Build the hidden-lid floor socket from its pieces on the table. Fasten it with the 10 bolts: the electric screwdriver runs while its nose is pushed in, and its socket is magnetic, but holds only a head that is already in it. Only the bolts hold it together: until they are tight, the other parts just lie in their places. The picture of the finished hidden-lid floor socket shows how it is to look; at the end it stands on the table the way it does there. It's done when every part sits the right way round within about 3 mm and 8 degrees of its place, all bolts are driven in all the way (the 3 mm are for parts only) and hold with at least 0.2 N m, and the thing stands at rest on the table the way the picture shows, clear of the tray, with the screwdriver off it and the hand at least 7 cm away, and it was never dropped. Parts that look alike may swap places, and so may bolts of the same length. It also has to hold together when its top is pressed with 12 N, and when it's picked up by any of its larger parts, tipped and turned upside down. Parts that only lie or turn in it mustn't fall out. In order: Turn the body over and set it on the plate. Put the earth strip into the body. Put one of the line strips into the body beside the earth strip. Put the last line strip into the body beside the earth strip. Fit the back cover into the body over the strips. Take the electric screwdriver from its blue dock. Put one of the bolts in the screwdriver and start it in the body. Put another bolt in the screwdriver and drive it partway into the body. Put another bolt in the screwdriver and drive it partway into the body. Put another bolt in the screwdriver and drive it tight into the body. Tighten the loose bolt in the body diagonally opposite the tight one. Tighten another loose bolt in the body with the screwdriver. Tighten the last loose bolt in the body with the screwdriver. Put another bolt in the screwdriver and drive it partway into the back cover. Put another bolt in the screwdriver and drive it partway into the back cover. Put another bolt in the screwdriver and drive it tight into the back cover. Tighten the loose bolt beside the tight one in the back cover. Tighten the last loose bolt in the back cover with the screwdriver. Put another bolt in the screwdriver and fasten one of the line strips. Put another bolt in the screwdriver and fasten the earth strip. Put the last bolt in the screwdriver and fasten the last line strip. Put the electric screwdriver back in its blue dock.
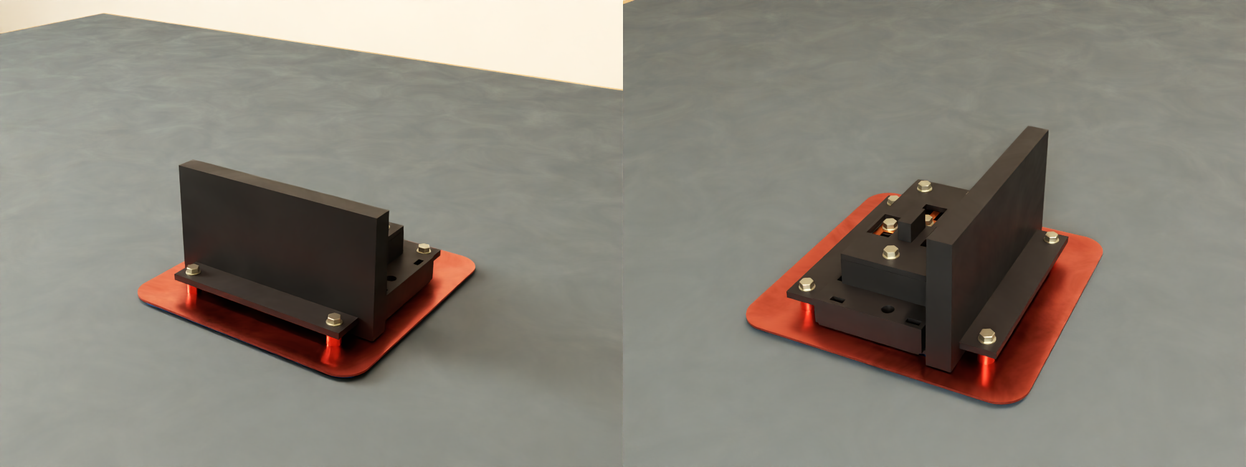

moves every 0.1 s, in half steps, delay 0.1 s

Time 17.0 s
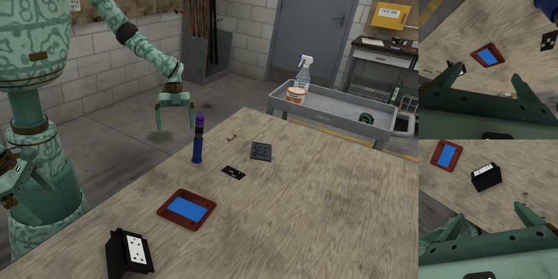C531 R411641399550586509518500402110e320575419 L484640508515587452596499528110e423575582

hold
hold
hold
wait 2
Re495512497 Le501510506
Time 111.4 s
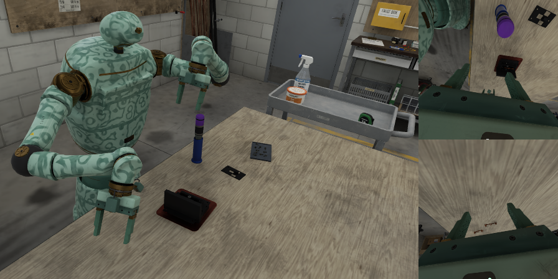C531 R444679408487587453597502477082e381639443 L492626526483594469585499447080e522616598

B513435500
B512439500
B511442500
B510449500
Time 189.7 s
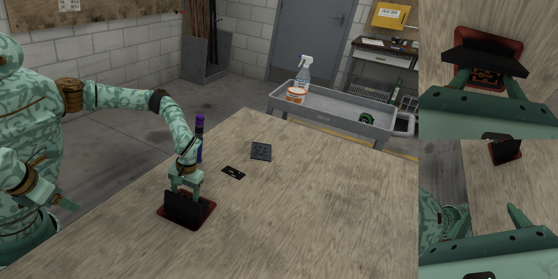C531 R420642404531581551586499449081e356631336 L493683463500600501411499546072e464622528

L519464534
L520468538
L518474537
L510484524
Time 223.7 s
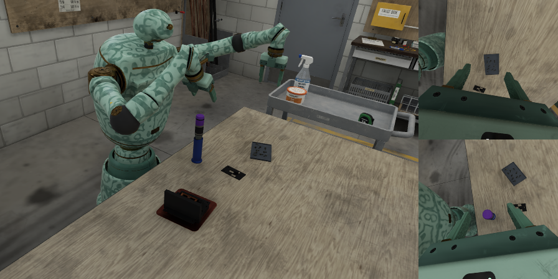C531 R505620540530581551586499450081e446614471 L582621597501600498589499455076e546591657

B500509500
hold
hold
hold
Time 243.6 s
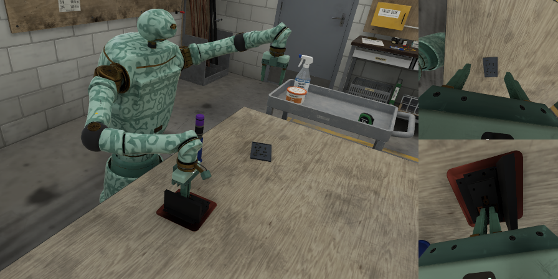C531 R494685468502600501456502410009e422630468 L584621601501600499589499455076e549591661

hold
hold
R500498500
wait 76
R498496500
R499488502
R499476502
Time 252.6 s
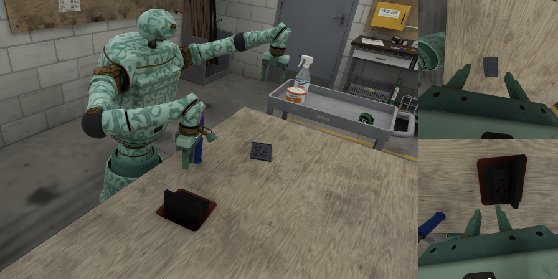C531 R494658483502600501472501404048e425617467 L584621601501600499589499455076e549591661

R509438593500464502500
R509446593500466502500
R507452593502466501500
R506456596502464500500e551472520
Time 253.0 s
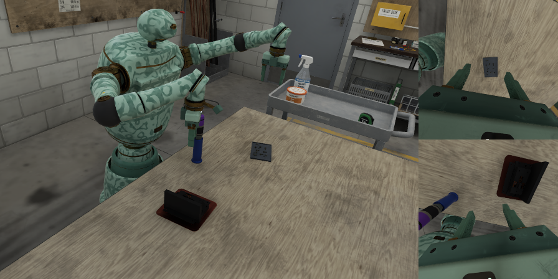C531 R496645502501600501498501400062e433607469 L584621601501600499589499455076e549591661

R506462596502464500500
R506468594500466500500
R505476592500466500500
R505484590500466502500e558488534
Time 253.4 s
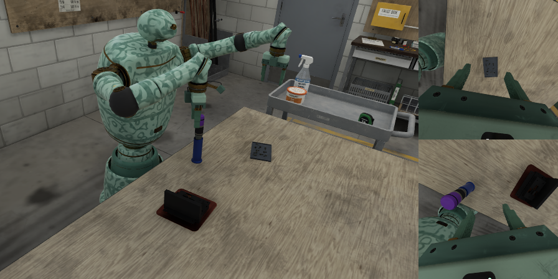C531 R497637522501600501523501403062e444601474 L584621601501600499589499455076e549591661

R505492583502468501500
R504498573502474500500
R502502549502484500500
R501500527500490500500
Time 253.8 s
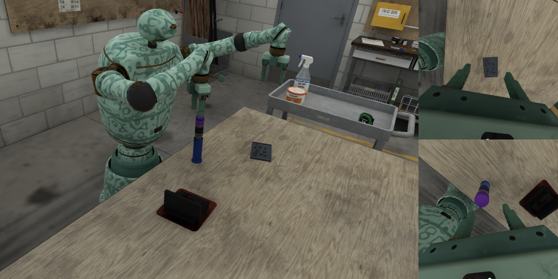C531 R498636538500600501544501410062e456598481 L584621601501600499589499455076e549591661

R499500513
R498500509502498500500
R498500507502498500500
R499498504
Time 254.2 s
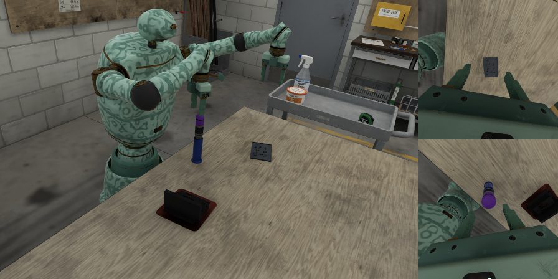C531 R498636541500600502547502412062e459598483 L584621601501600499589499455076e549591661

hold
hold
R498500500
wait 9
R500502500
R504510501
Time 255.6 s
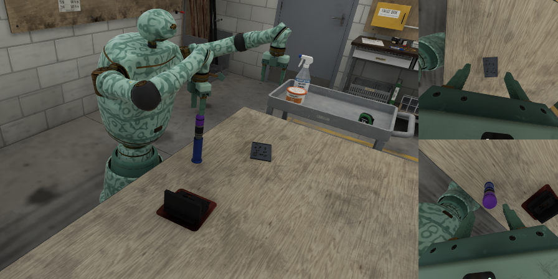C531 R498636541500600502547502412062e459598484 L584621601501600499589499455076e549591661

R511522501
R513542501e513542503
R512560499
R508564500
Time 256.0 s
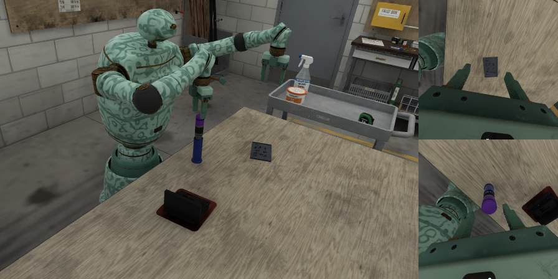C531 R500642541500600502547502412062e461603484 L584621601501600499589499455076e549591661

R502560501
R498550500
R498536499
R498520499e499524502
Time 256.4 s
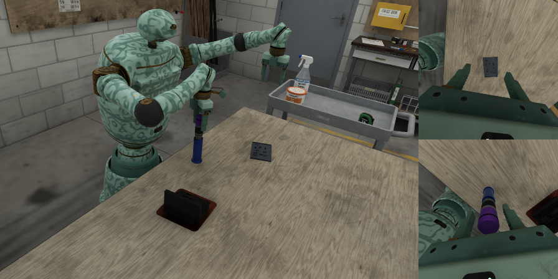C531 R501653541500600502547502412062e461614484 L584621601501600499589499455076e549591661

R498510500
R499504502
hold
hold
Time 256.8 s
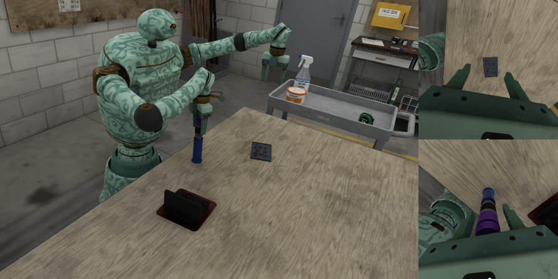C531 R501658541500600502547502412062e461618484 L584621601501600499589499455076e549591661

R500498500498500500460
R498498500498500500460
R498498500500500500460
R498500500500500500490
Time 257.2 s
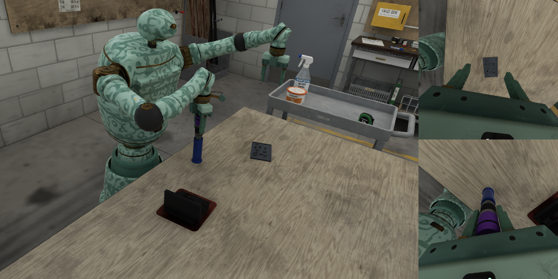C531 R501658541500600501547501412035e461617484 L584621601501600499589499455076e549591661

R498500500500500500490
R498500500500500500490
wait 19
R498496500 L498502500500498500534
R498490500 L497514497500492500500
R500478500 L496530493500484500500
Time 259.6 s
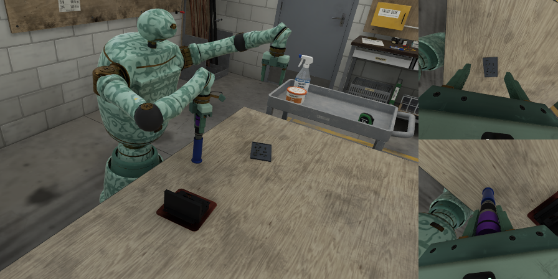C531 R501658541500600501547501412035e461617484 L584621601501600499589499455078e549591661

R500464500 L498550490500472500500
R500450502 L497568486500464500500
R500440502 L497584482500456500500
R500432500e501450504 L499592480500452500500
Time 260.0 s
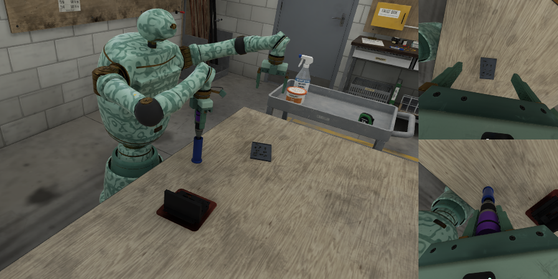C531 R501651541500600501547501412035e461611484 L584632599501600499596499473110e550595661

R498428500 L497592480500452498500
R498426500 L496594478500452498500
R498428500 L498592478498452500500
R500434502 L498590478498454500500
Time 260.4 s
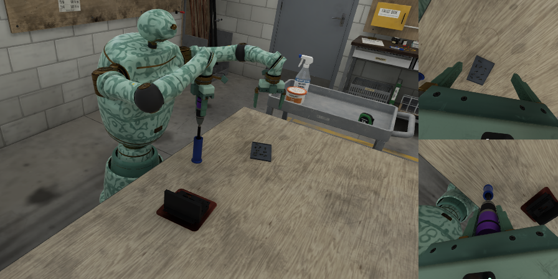C531 R501636541500600501547501412035e461599485 L584652595502600500600498509110e551604660

R500444502 L497584480500456500500
R499458502 L498568484500464498500
R496474501 L499544490500478498500
R498486500 L501522496500490500500
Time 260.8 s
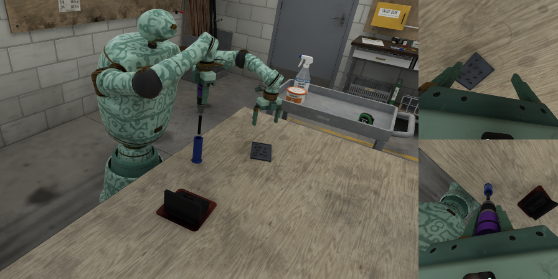C531 R501625541500600501547501412035e459589487 L583670591502600500592498540110e553611656

R500492500e502504501 L501512498500494500500
R500494500 L500508498
R498494500 L498504500498498499500
R498496500 L498506500
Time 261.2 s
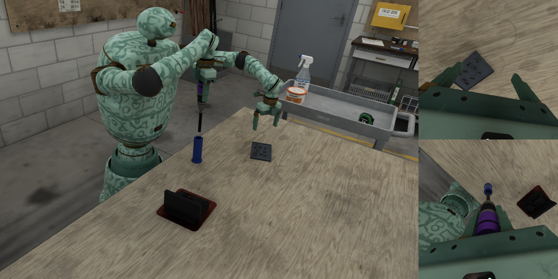C531 R501623541500600501547501412035e459588488 L584674590502600501589498545110e552612655

L500500500500498500500
hold
hold
hold
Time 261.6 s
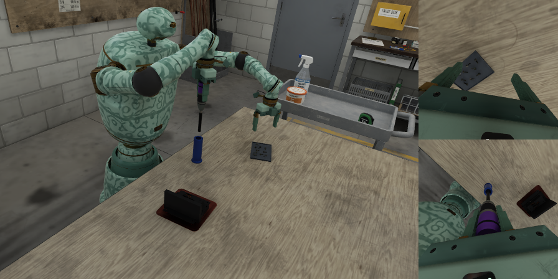C531 R501623541500600501547501412035e459588488 L584674590502600500588498547110e552613655

hold
B500495500
B501482500
B503468500
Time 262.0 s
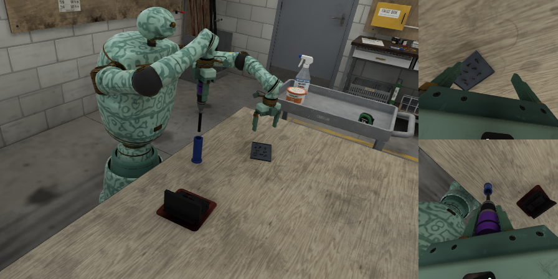C531 R501622541500600501547501412035e459588487 L583675590502600500588499547110e552613654

B503463500
B502468500
B501482500
hold
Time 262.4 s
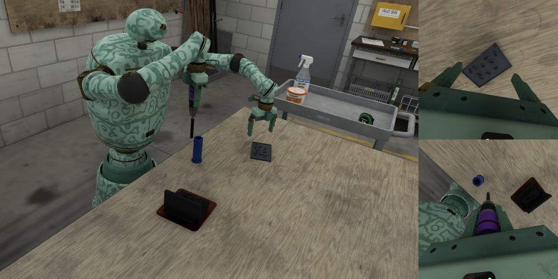C531 R494623527500600502547501412035e452588474 L576674576502600500589498547110e545613642

hold
hold
hold
hold
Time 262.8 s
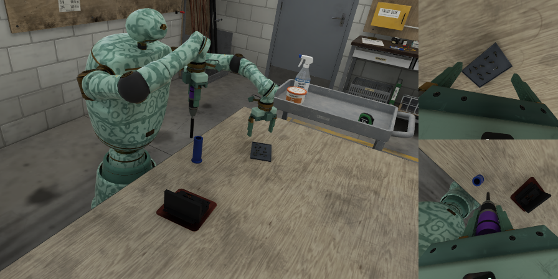C531 R494623527500600501547501412035e452588473 L576675576502600500588498547110e545613641

hold
hold
hold
hold
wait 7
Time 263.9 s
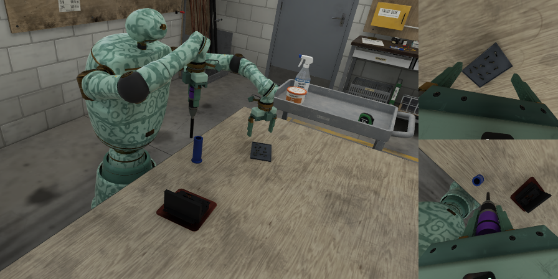C531 R494623527500600501547501412035e452588473 L576674576502600500588498547110e545613641

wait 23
L498498500500500500460
L502504500500506500460
L508512498500514500460
L515522494500528500460
L522532490500546500460
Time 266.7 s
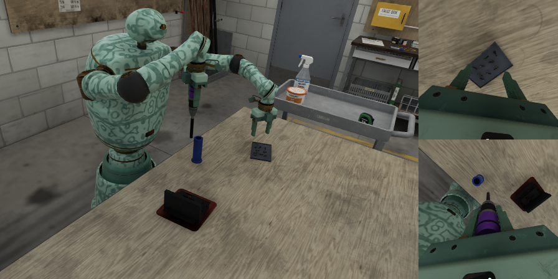C531 R494622527500600501547501412035e452588473 L577676576501600500591499542068e545614640

L528540489500556500469
L530542488500556498500
L522534490500546498500
L513520495500530498500
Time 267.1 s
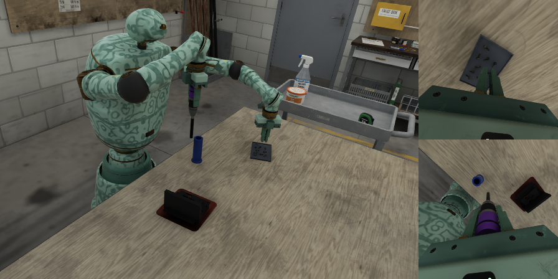C531 R494623527500600501547501412035e452588473 L583684572501600500600499506006e545620634

L507508496500514498500
L504504499500508500500
hold
L502500500498502499500
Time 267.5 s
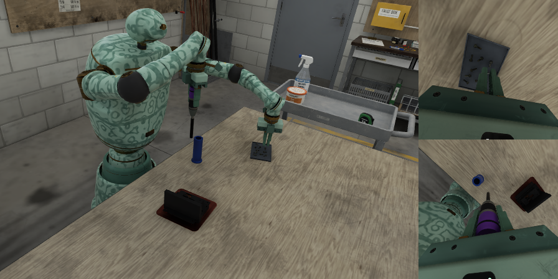C531 R494622527500600501547501412035e452588473 L585687571501600500600499490006e544623632

L500500500498502499500
hold
hold
hold
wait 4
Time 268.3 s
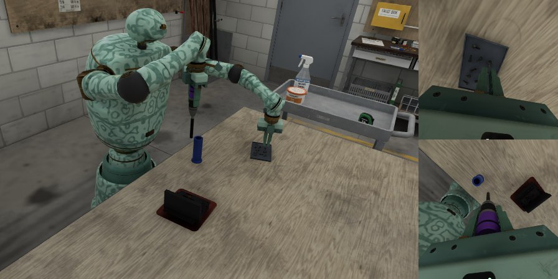C531 R494623527500600501547501412035e452588473 L585688571501600499599499489006e544623632

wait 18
L500502500
L500508500
L500514500500502500500
L500518502
L500518502
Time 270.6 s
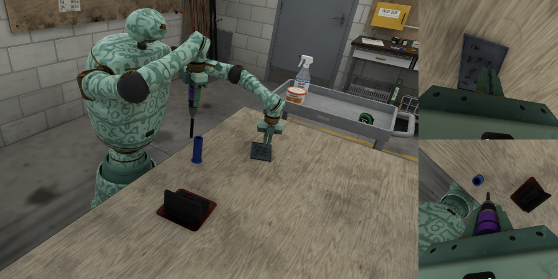C531 R494623527500600501547501412035e452588473 L586689571501600499599499488006e544624631

L498514500
L498512500
L500510500
L500508500
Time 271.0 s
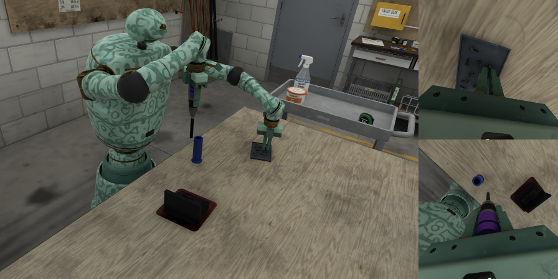C531 R494623527500600501547501412035e452588473 L586693571501600499599499488006e544626631

L498504500
hold
hold
L498500500502500500494
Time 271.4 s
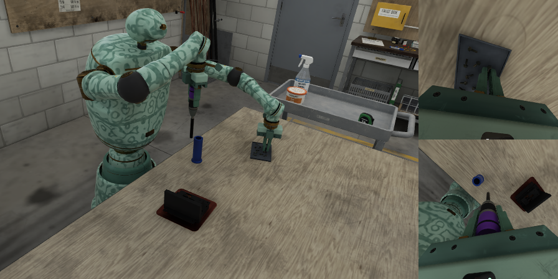C531 R494623527500600501547501412035e452588473 L586694571501600499599499488006e544627631

hold
hold
hold
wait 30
R498496500500498500500 L500496500
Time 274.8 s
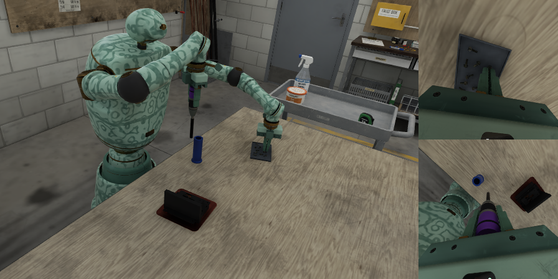C531 R494623527500600501547501412035e452588473 L586694571501600500599499488003e544627630

R500496498500496500500 L498490500
R500494494500492500500e493492498 L495480497499498502500
R500492492500486500500 L487470489495490505500
R499490488500480500500e491490496 L471466476491478513500
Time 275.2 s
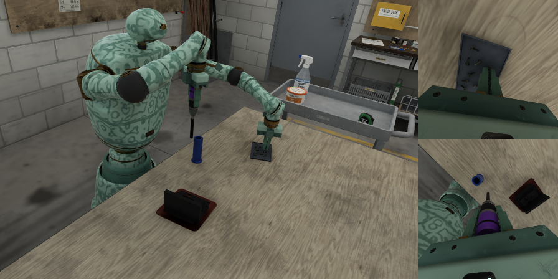C531 R494622526500600501552501414035e451588473 L585692571500600499599500490003e544626631

R500490484500474500500e488490495 L453468463485464522500
R503486479500468500500e484486494 L440472451483452529500
R502482475500464500500e484486494 L427474442483442537500e502496501
R501484473500462500500e485490491 L420480440484440543500
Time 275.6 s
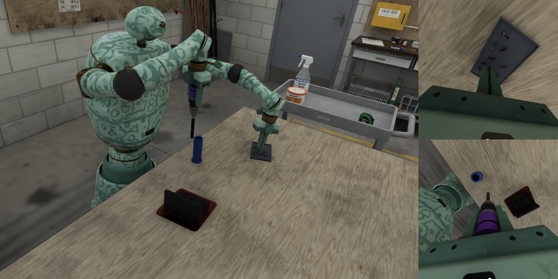C531 R494620521499600501568501427035e449585472 L575685562486598486597517518003e543622631

R507484469500460500500e484488494 L420484438488440549500
R505478472500458498500e480480495 L422472438488442551500e498510500
R496482476500458498500 L417472441493444553500
R501488473500458500500e486494493 L420478440497446559500
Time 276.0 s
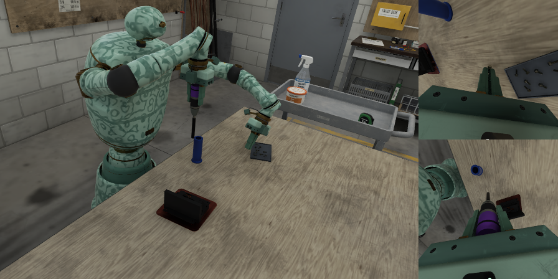C531 R495617515499600501587501451035e445582471 L557682550463587466568550553003e543623631

R507482469500458500500e479476497 L429470434499450560500
R499480473500460500500e477470500 L424472437503454561500
R499482473500460498500e476468502 L424474439506458564500e493550487
R504484474500462498500e476468504 L426472438507460566500e482572486
